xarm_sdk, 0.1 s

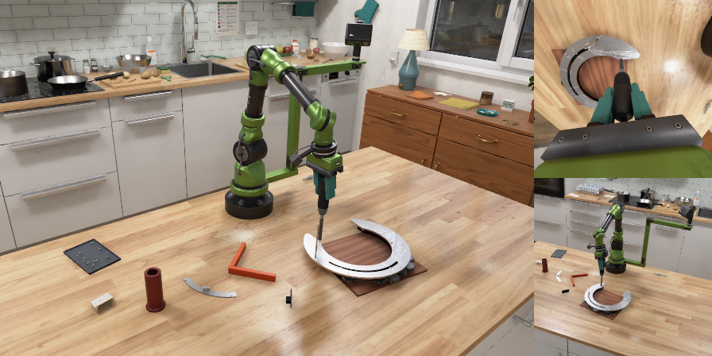R 339 18 200, -1 16 -99, -100 0 1, 30. Camera 1101 -796 747, -71 56 -42, 61 79 3
arm.set_servo_cartesian([338.9, 17.8, 199.9, 179.7, 9.1, -90.0])
arm.set_gripper_position(276)

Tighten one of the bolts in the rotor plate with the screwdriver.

arm.set_servo_cartesian([339.8, 17.2, 199.8, 179.7, 9.0, -90.0])
arm.set_gripper_position(2)
